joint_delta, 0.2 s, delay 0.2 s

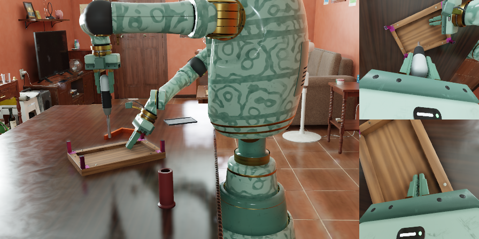R joints 57 12 -97 84 37 -56 -110, 463 64 26, 45 38 -81, 64 -77 -1, 4. L joints 98 39 -96 101 123 -101 19, 479 176 265, 0 -2 -100, -95 -30 1, 32. Torso joints 370. Base. Camera -227 1250 483, 36 -90 -26, -93 -37 -3

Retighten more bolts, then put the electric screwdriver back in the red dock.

R499499499495501504497503 L477449531280510472345491 B500500500
